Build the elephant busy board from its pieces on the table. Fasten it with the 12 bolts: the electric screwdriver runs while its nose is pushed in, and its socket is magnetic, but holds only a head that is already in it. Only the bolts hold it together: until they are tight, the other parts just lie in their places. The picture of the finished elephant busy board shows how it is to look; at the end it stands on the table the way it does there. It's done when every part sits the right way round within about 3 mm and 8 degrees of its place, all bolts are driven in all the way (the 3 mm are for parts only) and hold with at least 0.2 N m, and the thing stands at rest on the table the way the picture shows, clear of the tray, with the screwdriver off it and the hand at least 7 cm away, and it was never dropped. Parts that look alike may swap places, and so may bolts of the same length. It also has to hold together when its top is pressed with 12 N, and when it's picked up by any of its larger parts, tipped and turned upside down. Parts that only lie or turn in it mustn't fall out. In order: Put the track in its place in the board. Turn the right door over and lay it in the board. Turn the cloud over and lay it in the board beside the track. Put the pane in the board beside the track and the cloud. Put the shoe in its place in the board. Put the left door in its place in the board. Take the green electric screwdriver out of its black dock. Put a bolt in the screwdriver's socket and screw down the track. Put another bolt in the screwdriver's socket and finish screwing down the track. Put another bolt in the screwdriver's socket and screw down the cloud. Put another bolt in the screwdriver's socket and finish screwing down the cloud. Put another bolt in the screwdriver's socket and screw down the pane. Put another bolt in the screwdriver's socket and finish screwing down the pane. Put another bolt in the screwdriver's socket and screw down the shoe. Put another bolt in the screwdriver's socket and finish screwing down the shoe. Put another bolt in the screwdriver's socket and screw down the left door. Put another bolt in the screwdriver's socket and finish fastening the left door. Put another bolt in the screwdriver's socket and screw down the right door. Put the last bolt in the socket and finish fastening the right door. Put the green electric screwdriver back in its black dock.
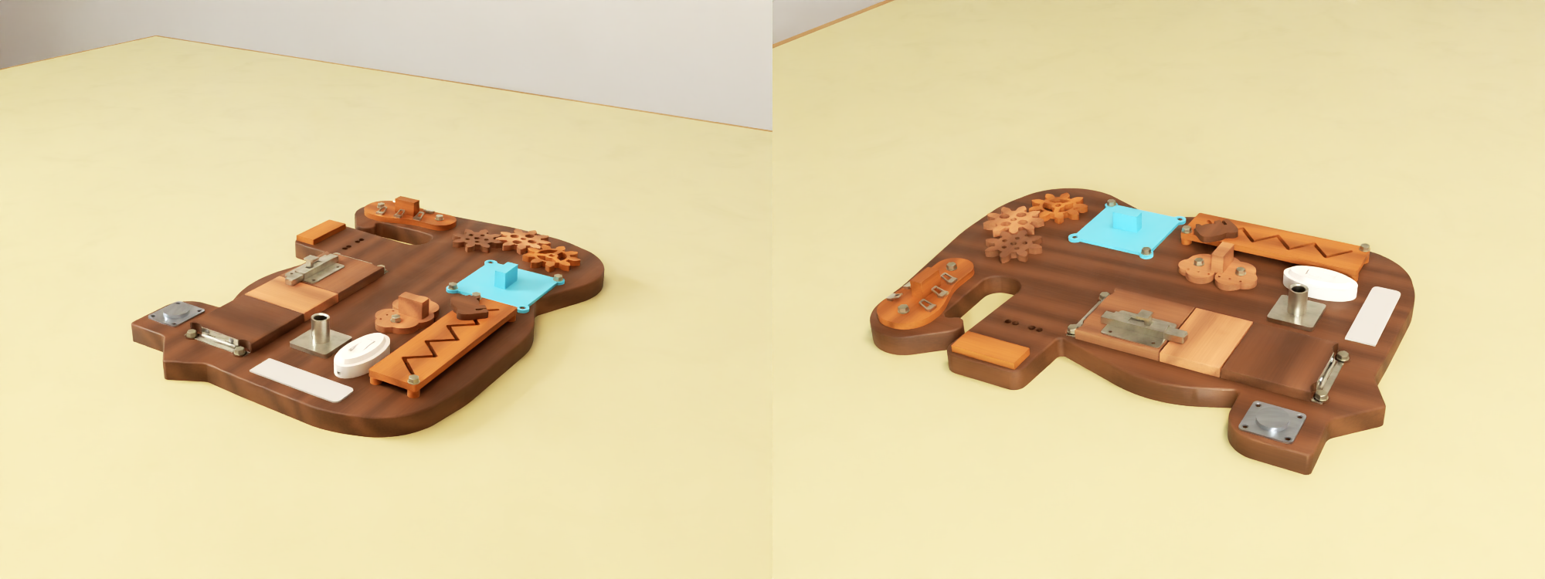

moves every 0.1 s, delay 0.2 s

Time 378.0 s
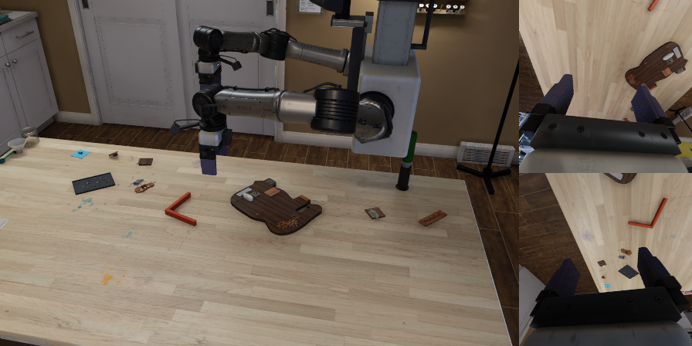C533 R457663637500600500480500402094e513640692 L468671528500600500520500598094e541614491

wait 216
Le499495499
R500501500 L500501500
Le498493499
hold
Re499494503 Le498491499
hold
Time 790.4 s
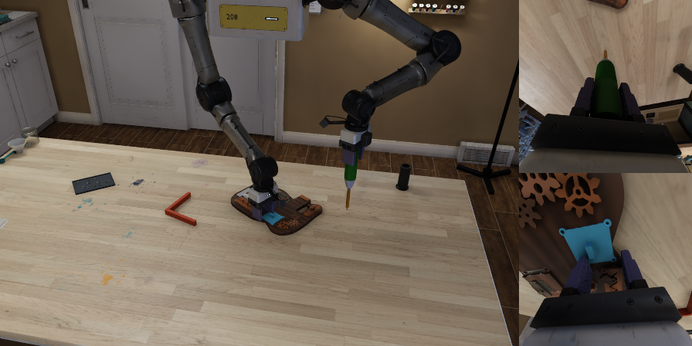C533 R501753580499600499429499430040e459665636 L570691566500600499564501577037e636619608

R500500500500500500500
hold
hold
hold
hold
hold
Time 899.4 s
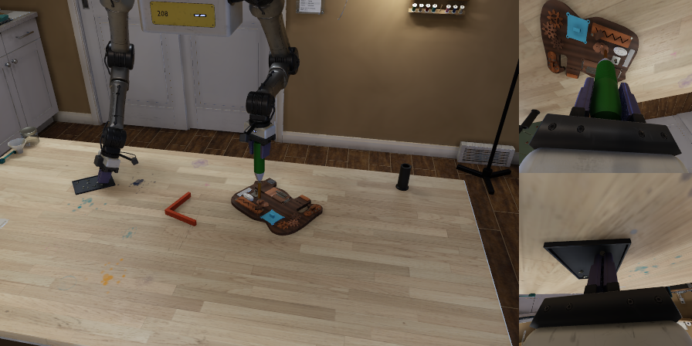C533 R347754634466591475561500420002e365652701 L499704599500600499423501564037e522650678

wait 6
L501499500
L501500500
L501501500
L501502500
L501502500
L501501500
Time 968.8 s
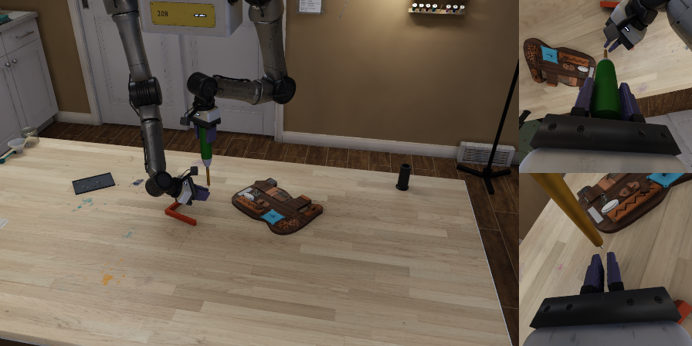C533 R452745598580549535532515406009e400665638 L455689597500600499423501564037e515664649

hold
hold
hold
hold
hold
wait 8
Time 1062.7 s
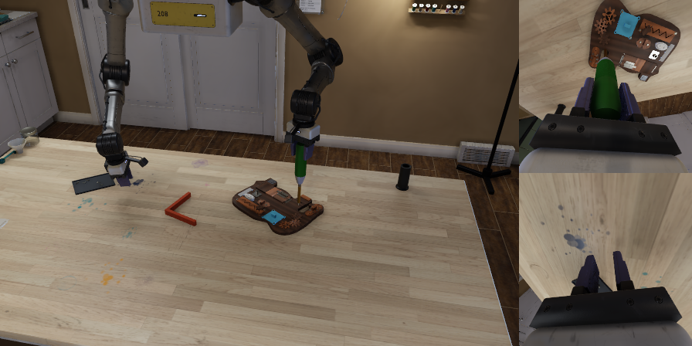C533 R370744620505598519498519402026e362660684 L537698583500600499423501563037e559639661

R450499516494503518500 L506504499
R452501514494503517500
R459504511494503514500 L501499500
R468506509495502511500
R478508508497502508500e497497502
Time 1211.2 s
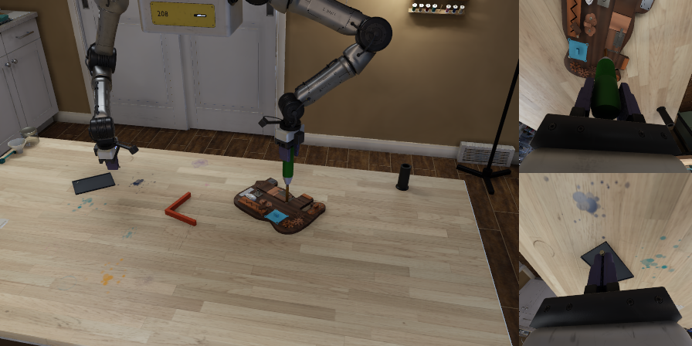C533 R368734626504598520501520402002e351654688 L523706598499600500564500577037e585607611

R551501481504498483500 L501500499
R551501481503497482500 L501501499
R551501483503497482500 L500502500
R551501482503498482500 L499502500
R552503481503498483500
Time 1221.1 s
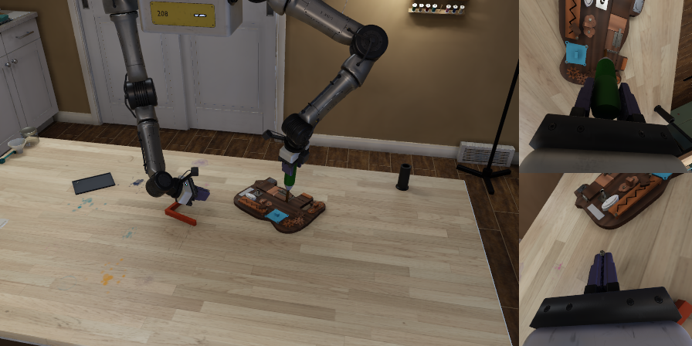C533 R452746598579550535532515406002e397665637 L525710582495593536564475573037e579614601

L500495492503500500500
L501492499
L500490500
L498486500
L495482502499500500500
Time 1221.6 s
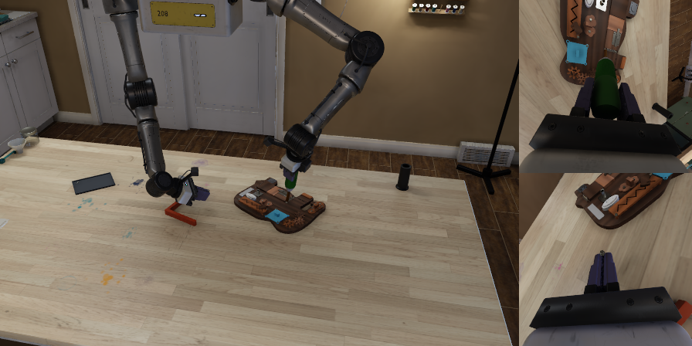C533 R452746599579550535532515406002e397665637 L526709578494590543564470571037e577616598

L487480505498500500500
L479481507496500500500
L468484510495500500500
L460487515493500499500
L455489517492500499500
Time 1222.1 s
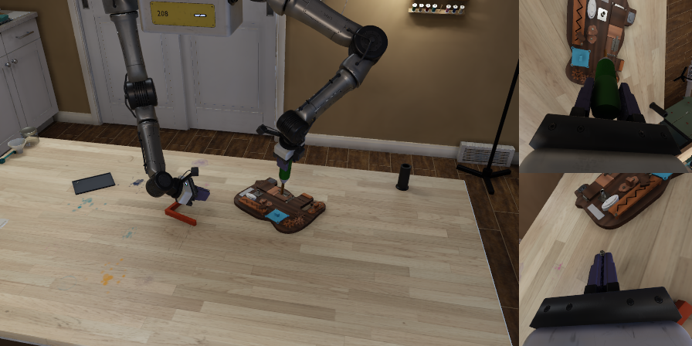C533 R452746598579550535532515406002e397665637 L517700581495593538564474572037e579613599

L454489515492500500500
L454488514492500500500
L453487515492500500500
L453487515492500500500
L453486514492500500500
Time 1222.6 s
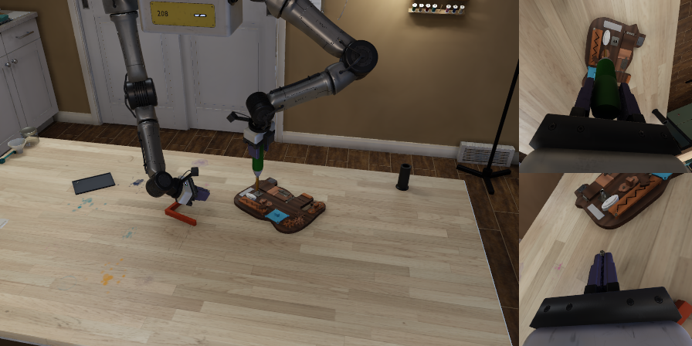C533 R452746598579550535532515406002e397665637 L493694589497597522564485575037e571626598

L452486514492500499500
L452487515492500499500
L454490514492500500500e455537502
L457492512493500500500
L464495509495500500500
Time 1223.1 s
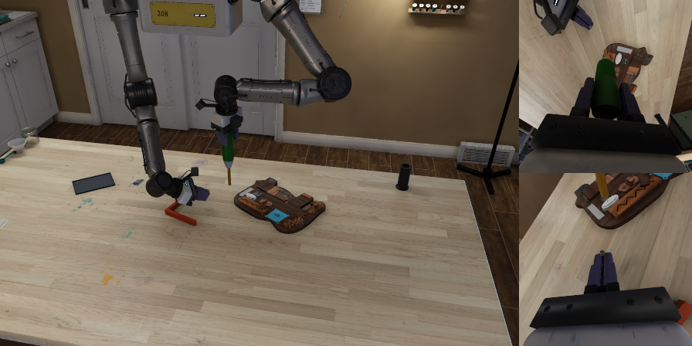C533 R452746598579550535532515406002e397665637 L468688596498600507564496577037e551645596

L472497505496500500500
L482499502
L489499500
L495500499
L499499499
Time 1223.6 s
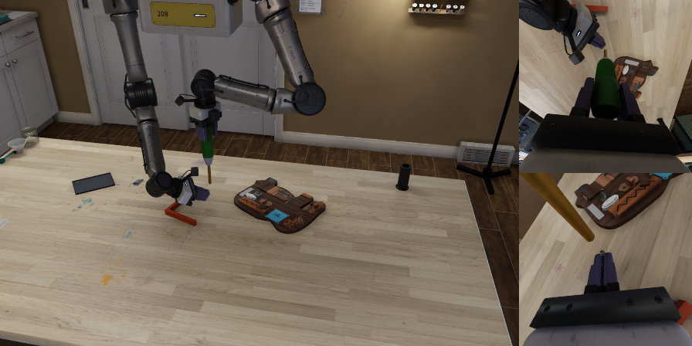C533 R452746598579550535532515406002e397665637 L454687599499600501564500577037e536654596

L500499500499500500500
hold
hold
hold
hold
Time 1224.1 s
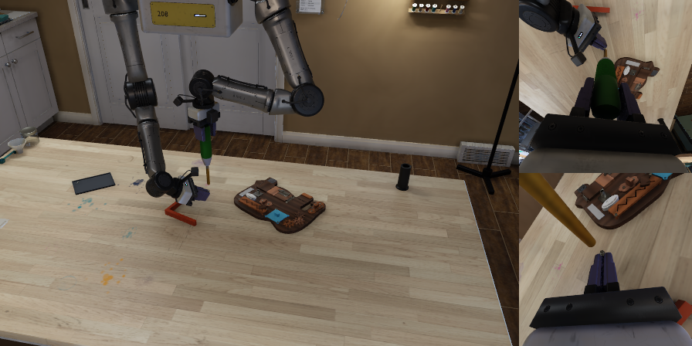C533 R452746598579550535532515406002e397665637 L454687598499600500564501577037e536654596

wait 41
L500501500
L499505500
L499507500
L499508500
L500507500
L501505500
L501504500
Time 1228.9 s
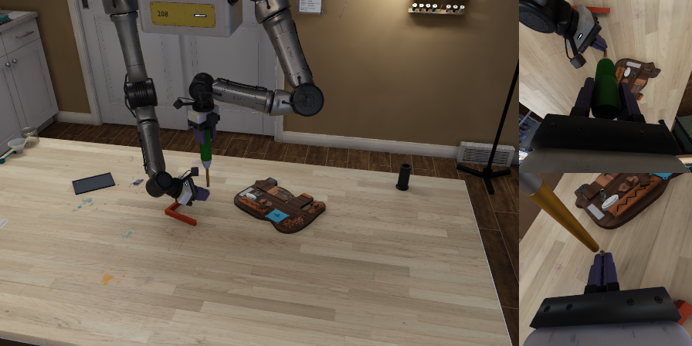C533 R452746598579550535532515406002e397665637 L454691598499600500564501577037e536654597

L500503499
R500499500 L500502499
hold
L500500499
L500501498
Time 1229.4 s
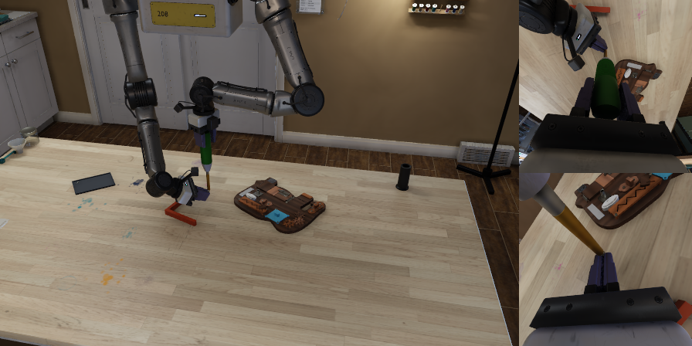C533 R452746598579550535532515406002e397665637 L454693598499600500564501577037e536654597

L500500498
L500499498500499500500
L500499498500486500500
L500500498500469500500
L499500499499459500500
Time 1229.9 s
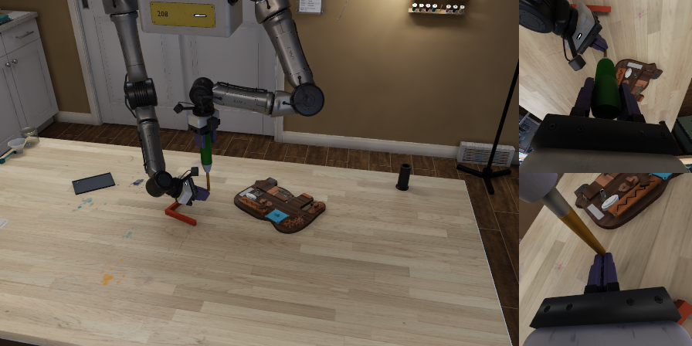C533 R452746598579550535531515406002e397665637 L454693597499600501562500579037e536654598

L499499500499457500500
L499499499499457500500
L500499499499457500500
L499499500499457500500
L499499500499458500500
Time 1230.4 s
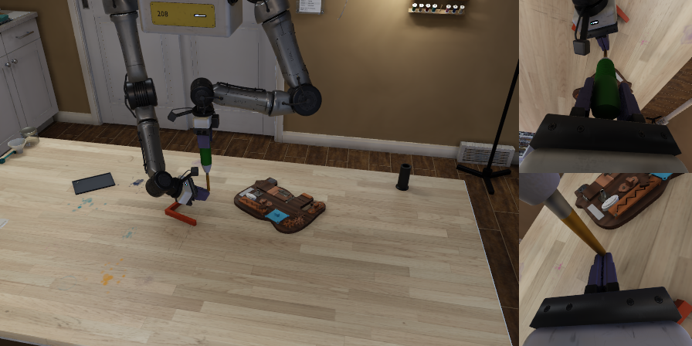C533 R452746598579550535532515406001e397665637 L454693597500600501492499600037e533660614

L500499500499458500500
L500499499499458501500
L500499499499471500500
L500499499
L500499499498498500500
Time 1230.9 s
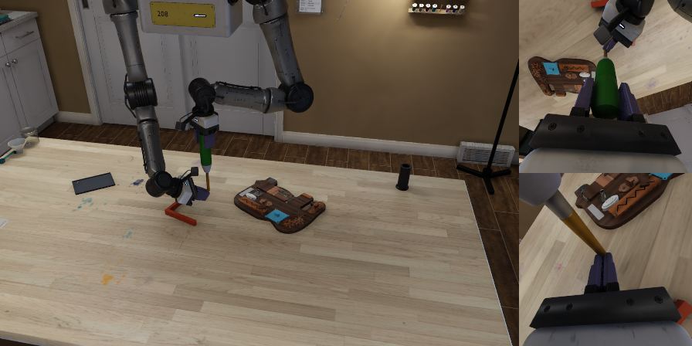C533 R452746598579550535532515406001e397665637 L454693597499600501425499567037e527664630

L501499499498500500500
L500499500
hold
hold
hold
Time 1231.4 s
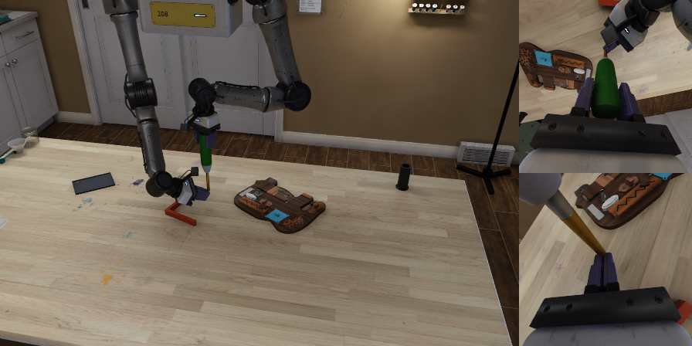C533 R452746598579550535531515406002e397665637 L454693597499600500423499563037e527663631

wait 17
R500500500500500500515
R500500500500500500508
hold
hold
hold
hold
L500498499
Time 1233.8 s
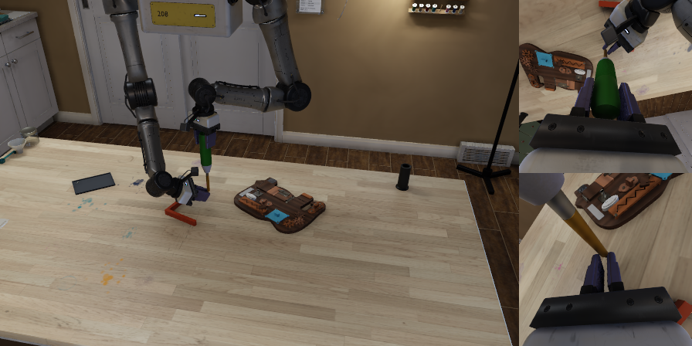C533 R452746598579550535531515406009e397665637 L454693597500600499423500563037e527663631

L499496499
L499493499
L499490500
L500488500
L500488500
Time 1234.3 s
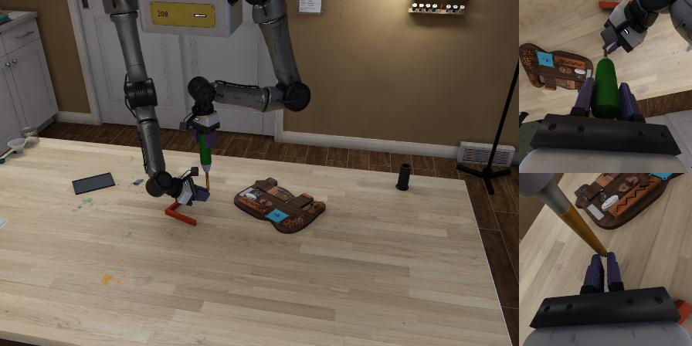C533 R452746598579550535531515406009e397665637 L454691597500600499423500563037e527664630

L500490501
hold
hold
hold
hold
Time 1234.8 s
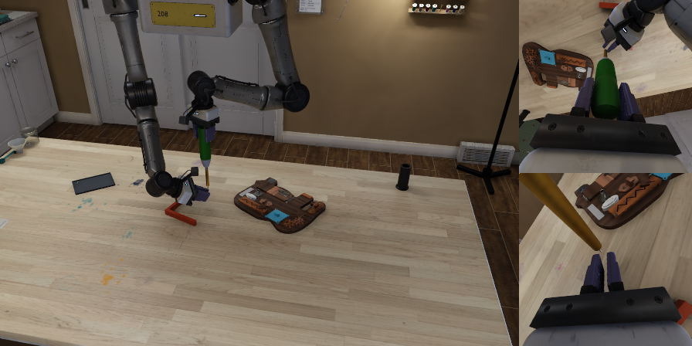C533 R452746598579550535531515406009e397665637 L454688597500600499423500563037e526664630

hold
hold
hold
hold
hold
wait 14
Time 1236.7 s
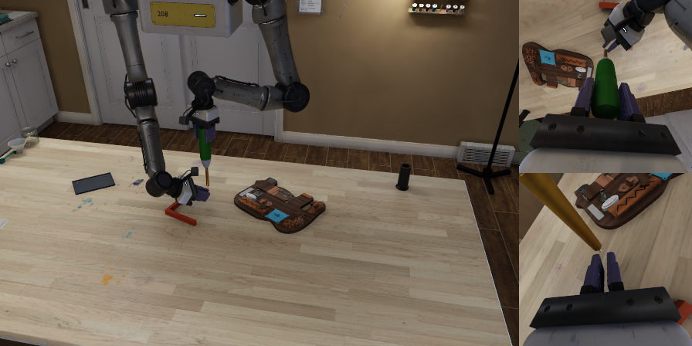C533 R452746598579550535531515406009e397665637 L454688597500600499423500563037e526664630

hold
hold
hold
hold
hold
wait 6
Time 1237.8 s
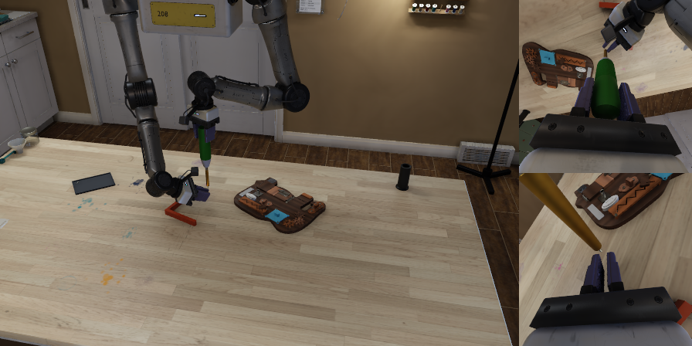C533 R452746598579550535531515406009e397665637 L454688597500600499423500563037e526664630

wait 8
R497499499 L504499502
R494497498 L509501505
R486495497498499501500 L517503512
R476494498495499502517 L524505518
R465494502491499504500 L534507523
R458495506488498506500e468504533 L542508526
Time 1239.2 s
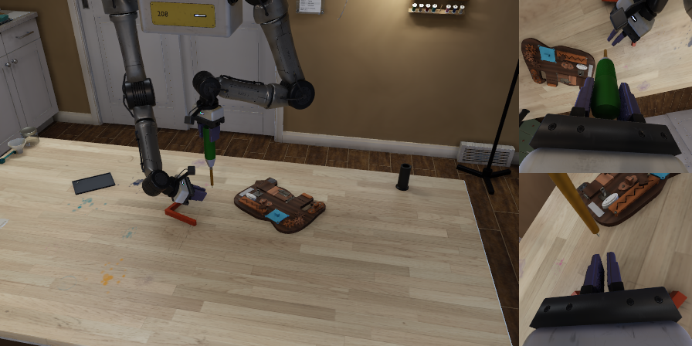C533 R446744597578552534532512406009e393666641 L460689602499600499423500563037e534661635

R454498510485497508500 L546507528
R451500513483496510500 L546505529
R449502515482496511500 L544506528
R449501514482495511500 L543508526
R449501513483495511500 L537510520
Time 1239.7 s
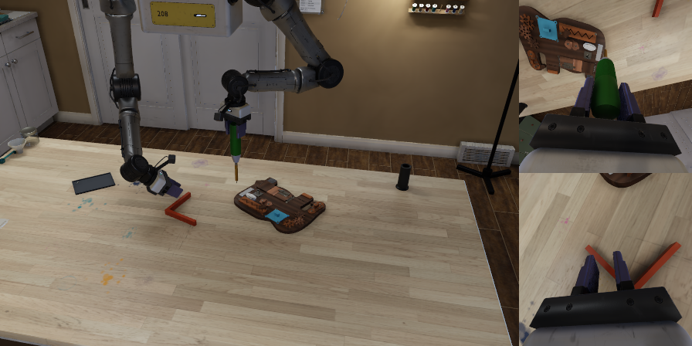C533 R421743602567571521537492408026e375667660 L483694617499600499423500564037e560643645

R449501514483494512500 L530511516
R450502516484494513500 L519510511
R452502516485494513500 L510507506
R452503513485493513500 L504504502
R450503512485493514500
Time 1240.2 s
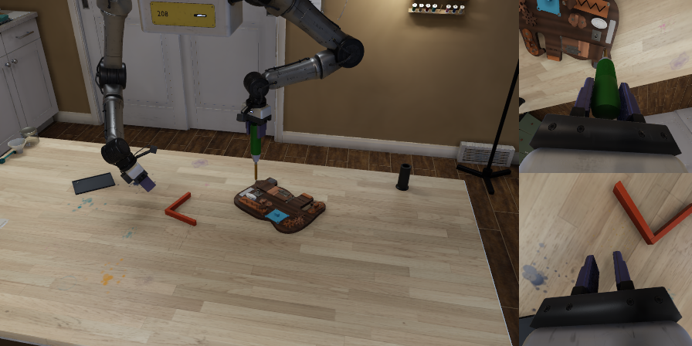C533 R395744610548588502551475418026e359661677 L497699624499600499423500564037e572630647

R448501512486493515500
R447499515487492515500
R447498516488492516500
R447499517488492516500
R448499517489492516500
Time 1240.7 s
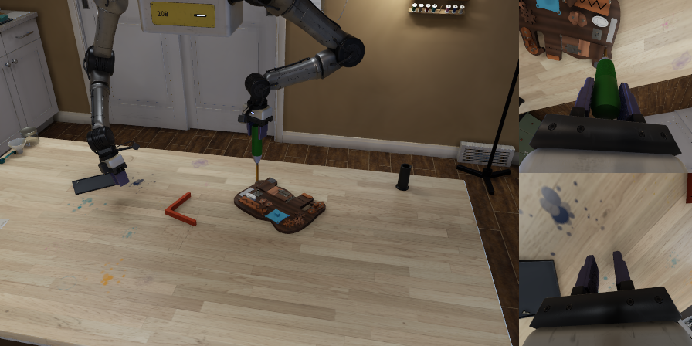C533 R367744617524596484569472433026e346651690 L497700624499600499423500564037e572630647

R447499517490492517500
R448499515490492518500
R449500514491492518500
R450500513492493518500
R451501512493494517500
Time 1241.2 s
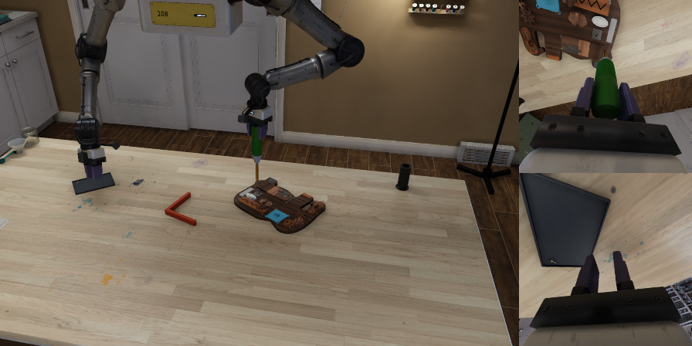C533 R339743625498595468585484450026e339643698 L497700624499600499423500564037e572630647

R460504511494495514500
R471508508496496510500
R484510505498498507500
R493509501499499504500
R499506500
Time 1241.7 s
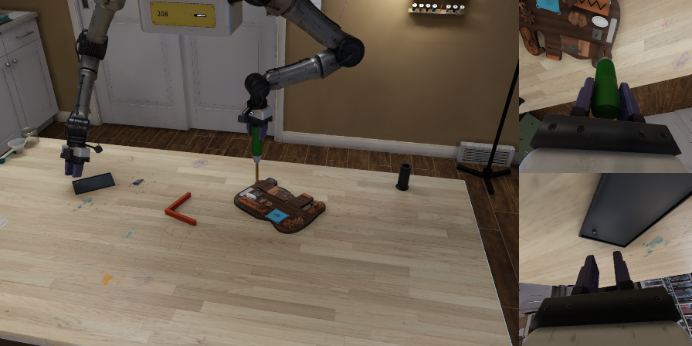C533 R320746630481589458591500458026e341642701 L497700624499600499423500564037e572630647

hold
hold
hold
hold
hold
hold
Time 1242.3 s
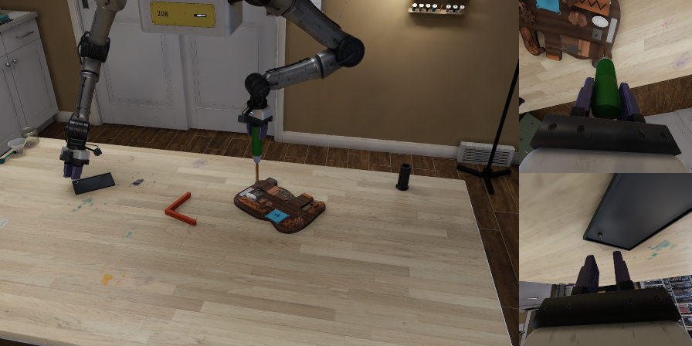C533 R320747630480588458591501459026e342643700 L497700624500600499423500564037e572630647

hold
hold
hold
hold
hold
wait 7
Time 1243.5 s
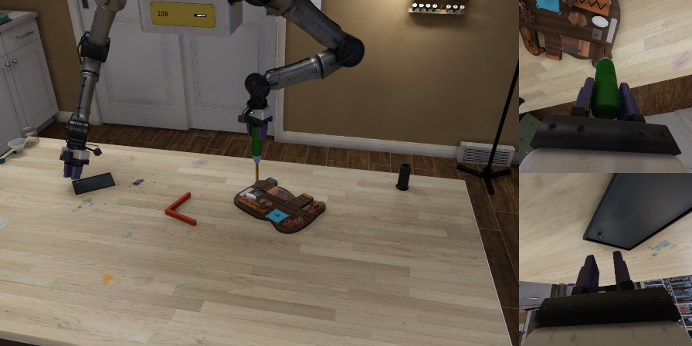C533 R320747630480588458591501459026e342643700 L497700624500600499423500564037e572630647

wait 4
R500502500500499500482 L500499500
R500506501500497500500 L500501501
R500510501500496500500 L499503502
R501512500 L500505501
R501511500 L500506500
R501509500 L500505499
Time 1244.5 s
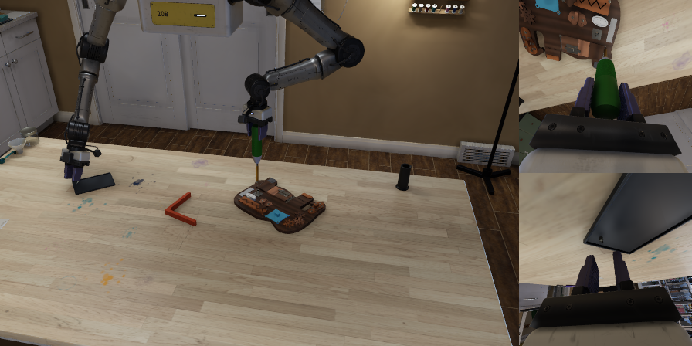C533 R320750630482588457593501462017e341645697 L497701625500600499423500564037e572631648

R500507501 L499503500
R500505501 L499502500
R501503500500500500494 L500501500
L500501500
L501501500
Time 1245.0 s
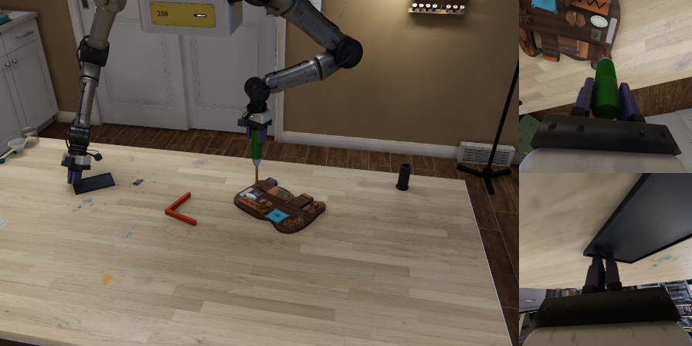C533 R320754630482588457593501462006e342647695 L496704625500600499423500564037e571632648

L500501500
R500501500 L500501500
hold
hold
hold
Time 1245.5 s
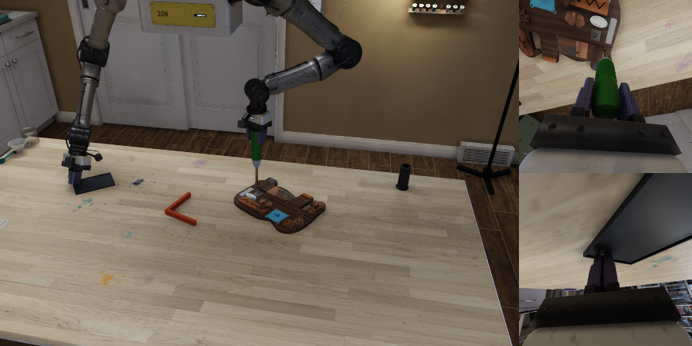C533 R320754630482588457593501462002e342647695 L496705625500600499423500564037e570632648

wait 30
R500500500 L501499500
R500497500
R501492500 L501500500
R503485499500500499500 L499501501
R507480498500501497500 L498501501
R515477496502502494500 L501500499
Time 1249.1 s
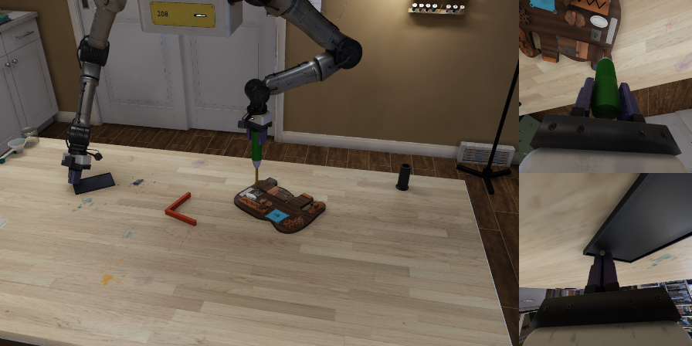C533 R321752630482588457593501462002e341645697 L497706625499600499423500564037e570632648

R525478494503504491500 L503499498
R536482490505505488500 L501499497
R543486489506506485500 L498499499
R546486487507507484500e493499494 L499499501499500500500
R548486487508507483500 L502499503
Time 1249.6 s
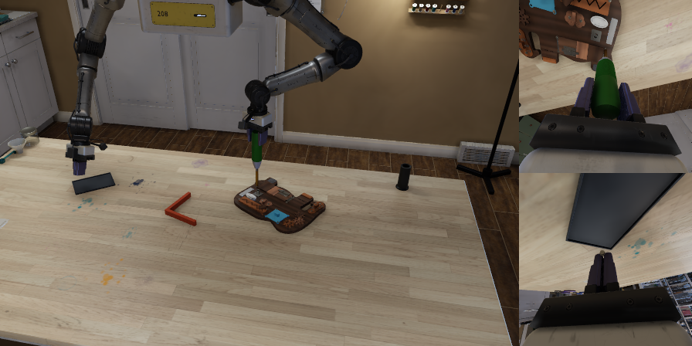C533 R333741627493593463589490456002e338640701 L497706624499600499423500564037e570632648

R550487488509507483500 L502499501
R549489489509507484500 L500499497
R549492488510508485500 L499499499
R549496487510508485500 L499499503
R551499485511508485500 L500499502
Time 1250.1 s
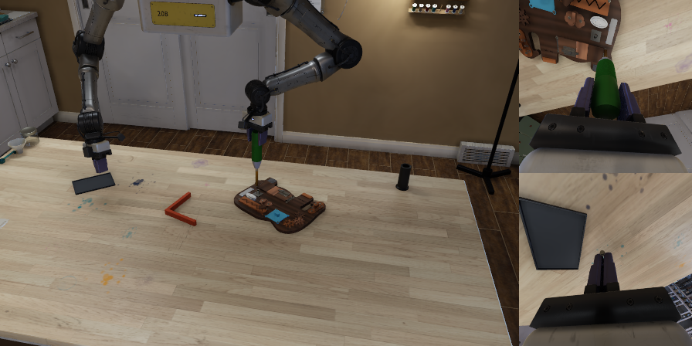C533 R358735621516596477577473442002e339644697 L496706624499600499423500564037e570632648

R552501486512507485500 L500499499
R552502486513507485500 L500500498
R550502487513507486500 L500502499
R550500487514507487500 L500503500
R552499487514507487500 L500503500
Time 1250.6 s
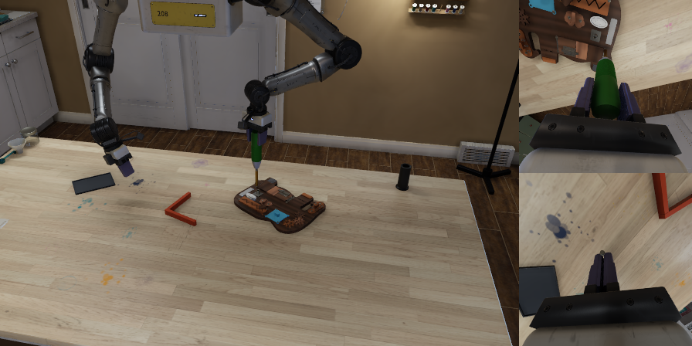C533 R386735614540592494559470425002e352655686 L496706625499600499423500564037e570632649

R552501487514507488500
R552504488515506488500 L500502501
R549506487516505488500 L500502500
R547508486516505489500
R545511487516505490500 L500503499
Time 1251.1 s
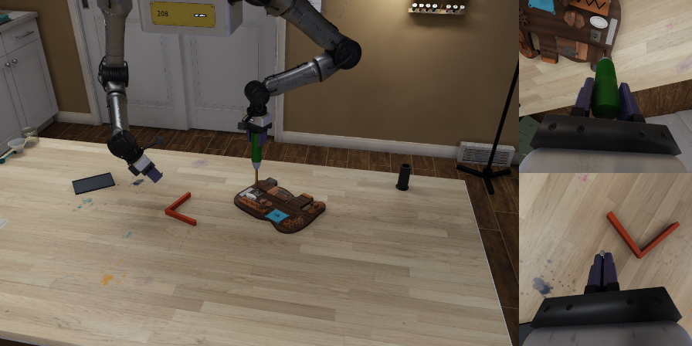C533 R413736608560579511543480412002e368664672 L496707625499600498423501564037e570632649

R546513488516505491500
R547514488516504491500
R547513489516503492500 L500502500
R541511490514503493500
R533509492512502494500
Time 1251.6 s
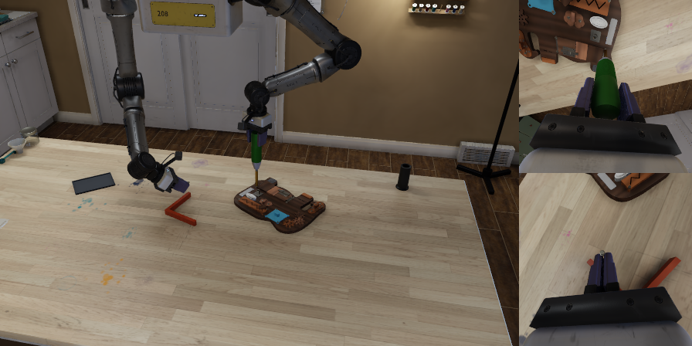C533 R438742602574561527534501406002e387667651 L496707625499600499423500564037e570633649

R522507494509501496500
R514505495506501498500
R506503498
hold
L501502500
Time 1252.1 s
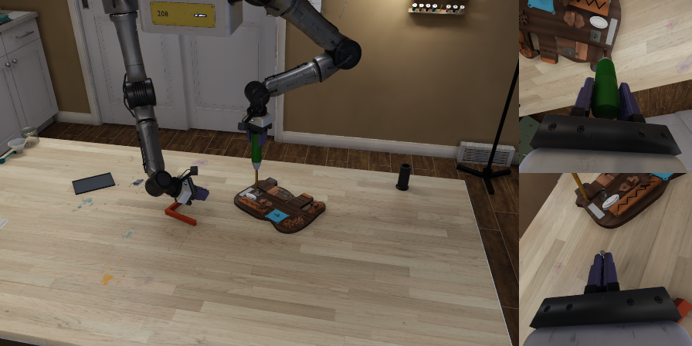C533 R452746598580550535532515406002e396665636 L496707625499600499423500564037e570633649

hold
L500503500
L500503500500500500500
hold
L500502500
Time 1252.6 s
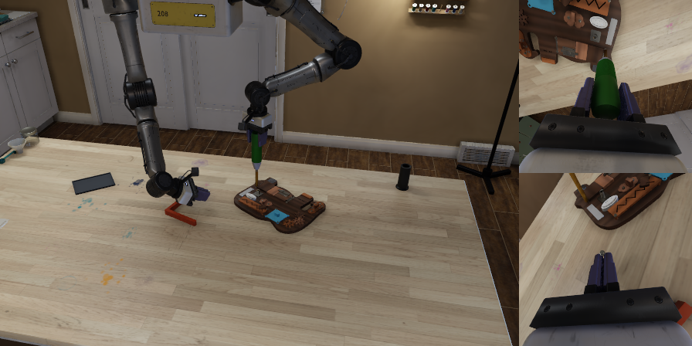C533 R452746598579550535532515406002e396665636 L496707625499600499423500563037e570633649

hold
hold
L500503500
hold
hold
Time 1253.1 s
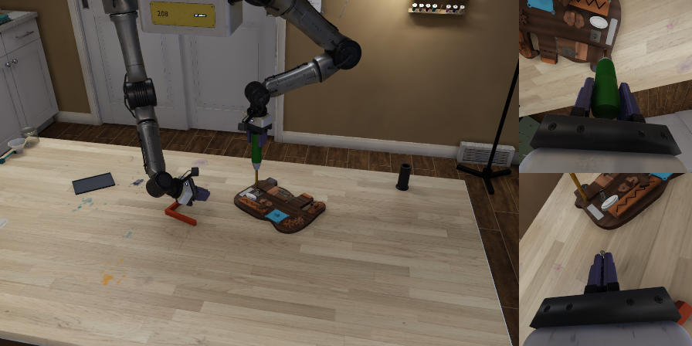C533 R452746598579550535532515406002e396665636 L496707625499600499423500563037e570633649

L499502499
hold
hold
L500502500
hold
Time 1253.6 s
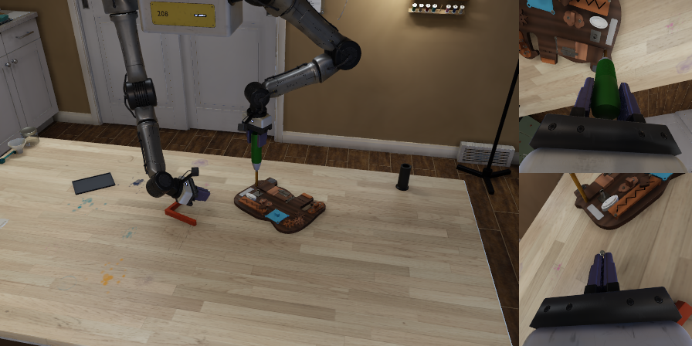C533 R452746598579550535532515406002e396665636 L496708624499600499423500563037e570633648

hold
hold
hold
hold
hold
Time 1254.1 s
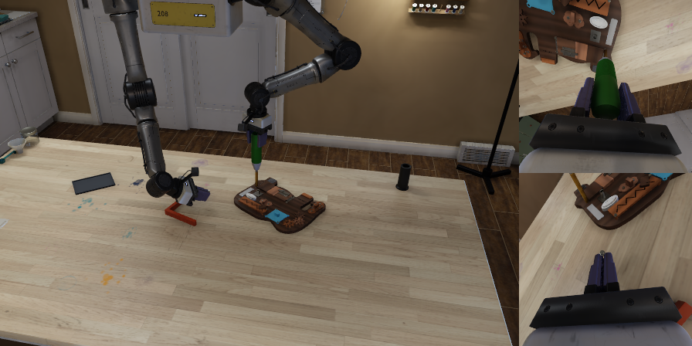C533 R452746598579550535532515406002e396665636 L496708625499600499422500563037e570633649

hold
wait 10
L500501500
L500500501
L497499501500500498500
L488500502500500493500
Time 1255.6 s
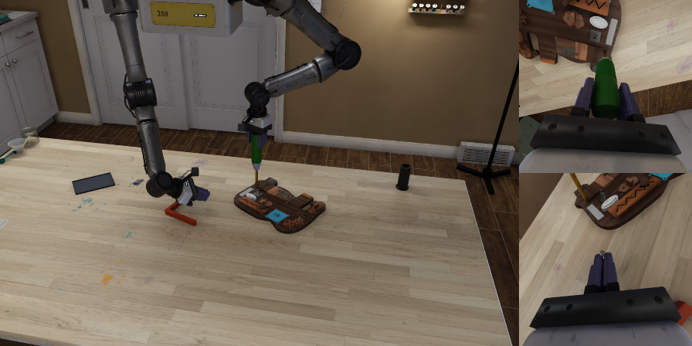C533 R452746598579550535532515406002e396665636 L496708625499600499423500563037e570633649

L480501503499500487500
L477502504499500485500
L478504503500500486500
L478505502501500486500
R501500500 L477507502500500485500
